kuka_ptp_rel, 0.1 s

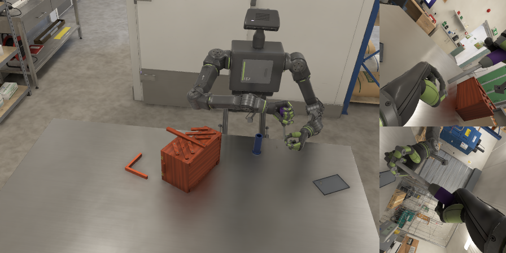R joints 75 20 -65 88 -69 32 63, 548 136 1088, 71 68 -20, -69 73 3, 0, tips 35 61 104, 19 35 71, 5 35 71, -9 31 66, -22 38 54. L joints 3 28 -5 113 78 -40 48, 480 125 917, 15 -99 -9, -98 -16 12, 0, tips 18 -43 106, 19 -52 108, 6 -45 62, -10 -43 56, -22 -42 51. Torso joints 368. Base. Camera 1958 -255 2090, -80 -4 -60, -7 100 1

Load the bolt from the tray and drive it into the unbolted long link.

R: SET_middle({middle_x 1.0, middle_y 0.4, middle_z 0.4})
